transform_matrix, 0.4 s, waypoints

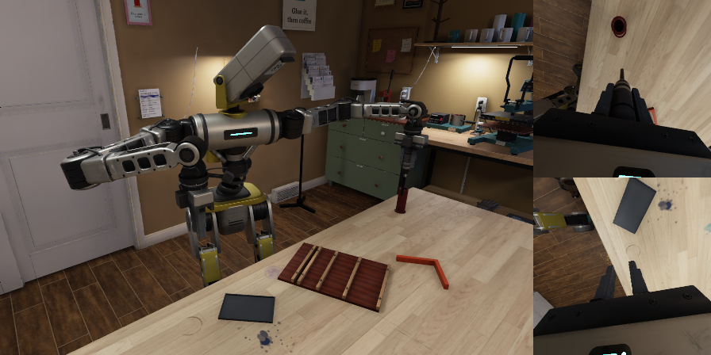R 383 -221 254, 0 2 -100, 99 14 0, 25. L 226 656 261, 1 -1 -100, 93 37 0, 29. Base. Camera 1118 -376 679, -85 39 -36, 42 91 0
right matrix: -0.140 0.990 0.002 0.383 0.990 0.140 0.019 -0.221 0.019 0.005 -1.000 0.254; gripper: 0.025
left matrix: -0.365 0.931 0.009 0.226 0.931 0.365 -0.011 0.656 -0.014 0.005 -1.000 0.261; gripper: 0.029
base: 0.000 0.000 0.000

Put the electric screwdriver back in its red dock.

right matrix: -0.145 0.989 0.001 0.382 0.989 0.145 0.002 -0.227 0.002 0.001 -1.000 0.256
left matrix: -0.638 0.770 0.010 0.169 0.770 0.638 -0.008 0.726 -0.012 0.002 -1.000 0.271; gripper: 0.000
